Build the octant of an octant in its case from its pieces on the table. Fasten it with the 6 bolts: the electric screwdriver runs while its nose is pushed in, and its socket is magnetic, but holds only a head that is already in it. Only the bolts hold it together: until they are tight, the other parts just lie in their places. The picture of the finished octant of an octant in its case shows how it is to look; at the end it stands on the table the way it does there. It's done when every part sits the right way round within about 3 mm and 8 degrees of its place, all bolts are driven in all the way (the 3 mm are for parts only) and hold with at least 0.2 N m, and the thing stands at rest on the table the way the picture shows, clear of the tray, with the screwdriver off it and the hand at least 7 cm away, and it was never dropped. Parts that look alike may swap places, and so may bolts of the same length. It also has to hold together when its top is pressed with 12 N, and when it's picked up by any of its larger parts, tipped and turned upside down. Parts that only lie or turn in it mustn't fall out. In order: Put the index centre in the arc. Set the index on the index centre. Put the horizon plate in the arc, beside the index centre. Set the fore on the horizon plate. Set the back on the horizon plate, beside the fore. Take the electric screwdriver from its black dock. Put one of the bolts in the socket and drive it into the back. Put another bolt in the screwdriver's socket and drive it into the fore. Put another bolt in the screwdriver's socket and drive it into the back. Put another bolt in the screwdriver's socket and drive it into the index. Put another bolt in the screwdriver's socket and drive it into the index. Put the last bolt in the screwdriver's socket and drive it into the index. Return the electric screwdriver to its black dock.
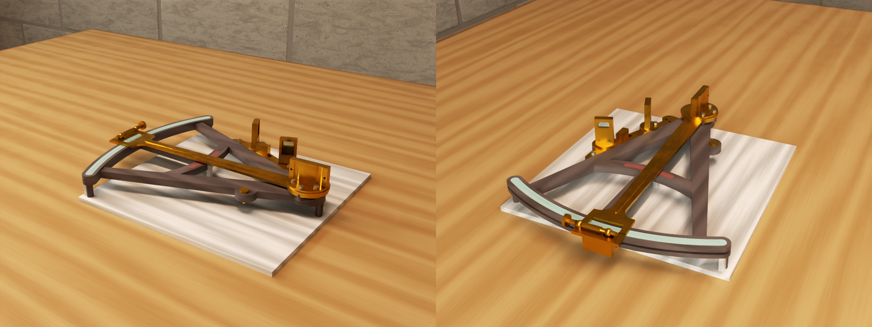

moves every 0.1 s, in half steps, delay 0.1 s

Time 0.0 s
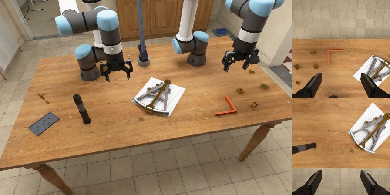C546 R454641414500600499598500519085 L590633419500600501402500481085

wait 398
L505506505
L511514512500502500491
L519526521502504500500
L528538530502506500490
L541552538502506498500
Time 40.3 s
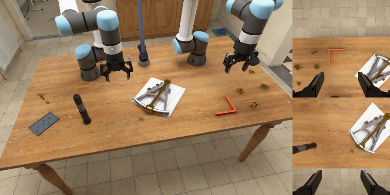C546 R454641414500600499598500519085 L594637422500600502401500483069

L549560543504508499490
L552566547504508501500
L554570552504508501490
L555570554504508501500
L554566552504510499490
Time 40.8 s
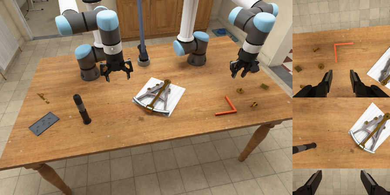C546 R454641414500600499598500519085 L607655435499600505400500490044

L553568554504510499500
L553568556504508501494
L555566554504508501500
L559568552504510501500
L558568550504510501500
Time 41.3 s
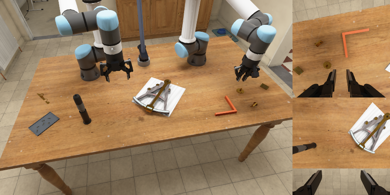C546 R454641414500600499598500519085 L622674450498600509400498499025

L556566550504508503497
L552564549504508503500
L546566547502508502500
L539564540502508500500
L530558532502506500500
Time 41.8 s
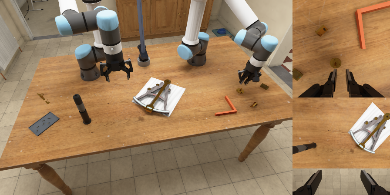C546 R454641414500600499598500519085 L637692464495599512400495507022

L521550521502504500500
L515536510
L507524505
L502514502
L500506500
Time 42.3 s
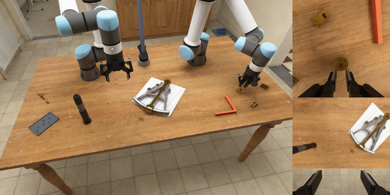C546 R454641414500600499598500519085 L641703468495599513401494510022

hold
hold
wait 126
L500508500
L502518500
L502526502
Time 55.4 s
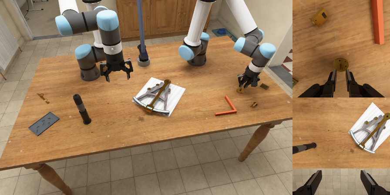C546 R454641414500600499598500519085 L641704468496599513401494510022

L499526504500502498500
L500520502
L500514502500500500500
L500510502500500500478
L500504500500500500500
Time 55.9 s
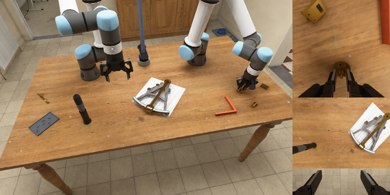C546 R454641414500600499598500519085 L641710469496599513401495510022

hold
hold
hold
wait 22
R506502503500502498500 L500496500
R515504506499506494497 L498490500
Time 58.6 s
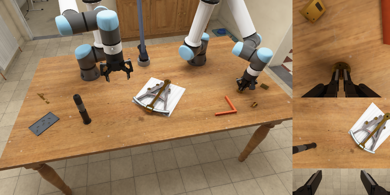C546 R454641414500600499598500519085 L641710469496599513401495510009

R529508512496510487500 L494480501501502504500
R544512520496516481497 L488472500501504508500
R561516528496522473500 L476466499502510518500
R574520536497526465496 L464464497502514529500
R583524542499526462500 L448464497503518541500
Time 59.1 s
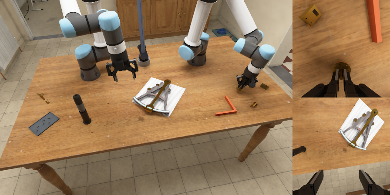C546 R464644418514599495599487507080 L638705469490599514402488514009

R585526540501526460497 L436466497503522551500
R589524542504524458500 L426466498500524559500
R589524544508522457497 L419466499497522564500
R589522542512518457500 L415466499495516566500
R587520540514516457496 L416466497493512568500
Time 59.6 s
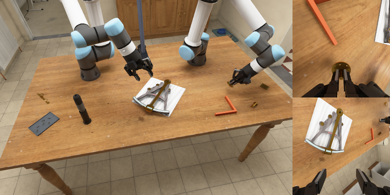C546 R488650429547588491587453484069 L620695468450584520422446533009

R589522542518512458500 L414464496491508567500
R589524542522508459500 L412462496489502567500
R589526544524506461500 L411462498487496565500
R587524544525504461497 L414462496487490563500
R589524546529498464500 L414462496488484559500
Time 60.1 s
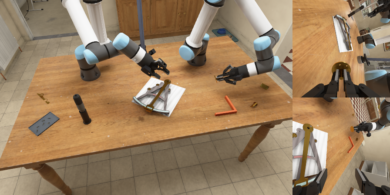C546 R512657441574567498562430465065 L596685467412545517466417543009

R588526548531494466500 L416464497488478557500
R586524548531492468500 L420464495489474549500
R585524546532488470500 L424466496492472543500
R581522543532486474500 L432470495495474536500
R576520539527486479500 L444474494496476530500
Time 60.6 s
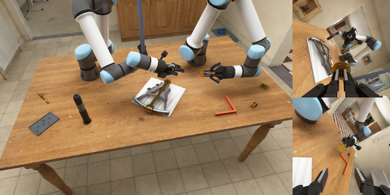C546 R536663454589541518544428447062 L573674466400500496498413550009

R564518535523488483500 L458480496497482520500
R549516527516492488500 L474488498498488512500
R534510517509494491500 L488494500499492506500
R519504507505496495500
R510502503
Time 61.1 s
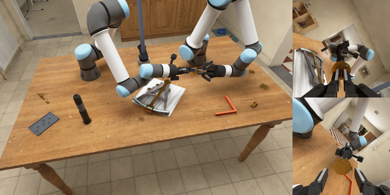C546 R552667462591526532541433438062 L563670465403483481504415552009

hold
hold
hold
hold
hold
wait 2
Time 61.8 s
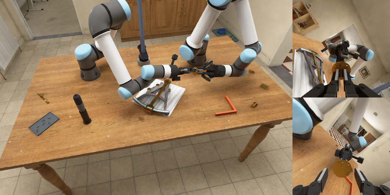C546 R553668463591525533541433438062 L563670465403483481504415552009

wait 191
R502500498502500500500
R508502499
R512502502502500500500
R512502502502500500500
R510502501
R508502503
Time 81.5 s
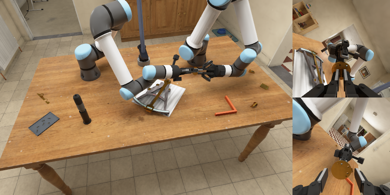C546 R555668463591525534541434437062 L563670465403483481504415552009

R508502503
hold
R502500502500500500460
R502500502500500500460
R502500500500500500460
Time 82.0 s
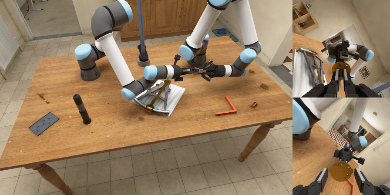C546 R557668463591525534541434437059 L563670465403483481504415552009

R500500500500500500490
R500500500500500500490
R500500500500500500490
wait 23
L500500500500500502514
L500500500500500502513
hold
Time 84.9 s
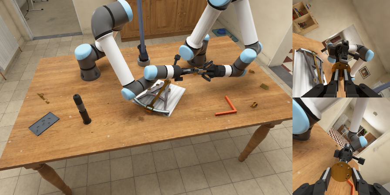C546 R557668463591525534541434437049 L563670465403483481505415552023

L502500500
L508500501
L518500504500502498500
L529500508501504496500
R498500500502500502500 L545494514501508490500
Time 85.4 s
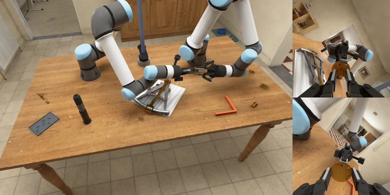C546 R557668463591525534541434437049 L565670466403483481505415552022

R494500501501502504500 L560488518502512482500
R485504504503506510500 L570476522506516473500
R476510511507510519500 L575466526509518461500
R470516516510514532500 L575462530512518453500
R461522523510518542500 L577458531515518446500
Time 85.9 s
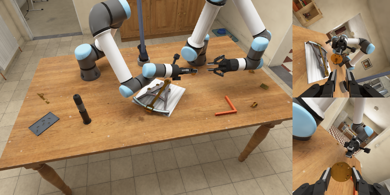C546 R554670464590530531543440433049 L582665471400505492492413548022

R456530528507520549500 L575458530518512442500
R454532530507520555500 L575458530520504440500
R451532532504518559500 L573462530520498440500
R449530531502516561500 L569464528520492440500
R449530533498514562500 L565464525518486440500
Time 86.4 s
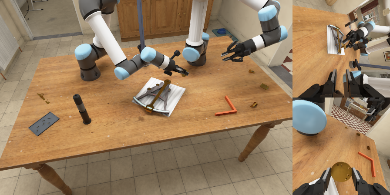C546 R543677471576561521550465421049 L601655479414550503454419536022

R451528532494512562500 L563466525516482442500
R451528534490510559500 L563468525514476441500
R451530532486506559500 L562470523512472443500
R456532528485504554500 L560468518510470443500
R462532525488502547500 L560470516509468447500
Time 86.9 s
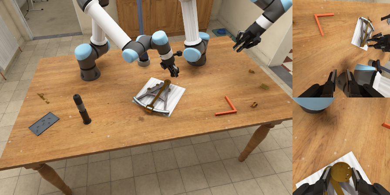C546 R528687480529595509553492415049 L620645486456590502411456510022

R473530519489500535500 L552472515506470452500
R482528512493500523500 L543476514503474460500
R491522507496500514500 L531482508500480470500
R498516502 L522488505501486478500
R500510500 L510492503502492488500
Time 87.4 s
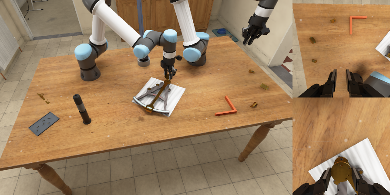C546 R521695485501600501553500415049 L633639490493600500402493484022

hold
hold
hold
hold
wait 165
R498506498
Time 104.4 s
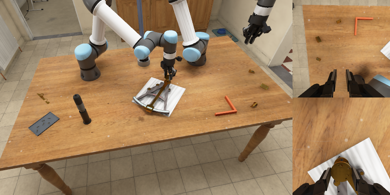C546 R521696485500600501553501415049 L635638491498600501402499480022

R496512497
R496510497
hold
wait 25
R500502500
R500504500502500502500
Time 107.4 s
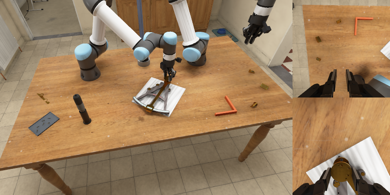C546 R520698485500600501553501415049 L635638491498600501402499480022

R500506500
R500508500
R500510500
R500512500
R500512500
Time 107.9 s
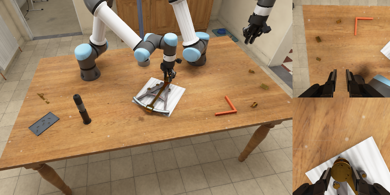C546 R520700485499600502553502415049 L635638491498600501402499480022

R500512500
R500512502
R500510502
R500508500
R500508500
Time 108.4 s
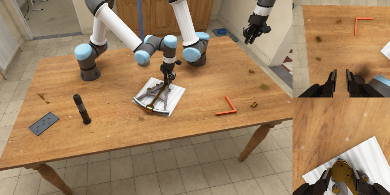C546 R521703485499600501553501415049 L635638491498600501402499480022

hold
hold
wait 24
R500502500
R500504500
R500504502
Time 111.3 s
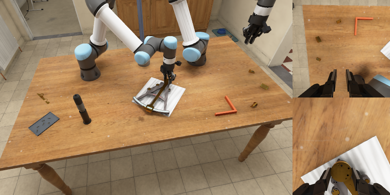C546 R520704484499600502553502415049 L635638491498600501402499480022

R500504502
R500506502
R500506500
hold
hold
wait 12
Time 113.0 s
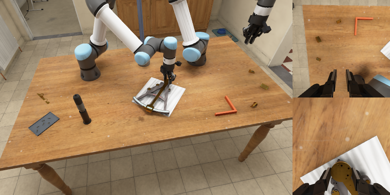C546 R521705484499600502553502415049 L635638491498600501402499480022

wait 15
R500504502
R500502502500500500514
hold
R500502500
hold
hold
hold
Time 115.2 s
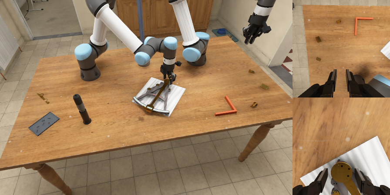C546 R521705485499600502553502415063 L635638491498600501402499480022

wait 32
R500498500 L500498500
R498492500 L500494500
R499484496502502498496 L504494501500502498504
R501474490508504497500 L508500497502506498500
R505464480515508492493 L515510494505512497500
R506456471524514489500 L526522489505518495500
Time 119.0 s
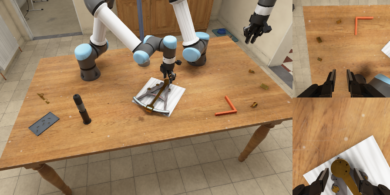C546 R521701483501600506551504414052 L636637490500600502401500484026

R507452461532518484489 L534538486507524493508
R511446449539522479500 L542556486511528491500
R512444443542524475491 L545566484513532492506
R512442439542526473500 L545572484513534492500
R514442439543526469495 L545574482513534492506
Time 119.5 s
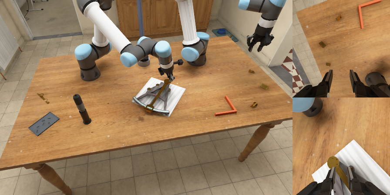C546 R523686470523591535536525410029 L647651486507599511401506510041

R514442439541526467500 L545574482514534490500
R513446445537526469500 L545572482514534490506
R517454452532524470500 L547574482513534492500
R515468466526518475500 L547574482515532492504
R513478476519514482500 L549576480517532492500
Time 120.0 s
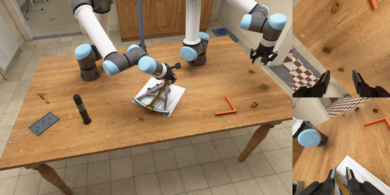C546 R527672456556565552526546415023 L659671482518596520410508542058

R512488485512510487503 L549574482515532492500
R509500495 L549574482515532492500
R506504501503502496496 L549574482517532494500
L547570484517530494500
L542568488515526494504
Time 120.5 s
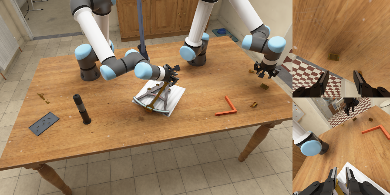C546 R529670454564556553525550417021 L673691477529591528426503568057

L536564491513522496500
L529554496509516495500
L520544499505510497497
L512530500502506498500
L506520501
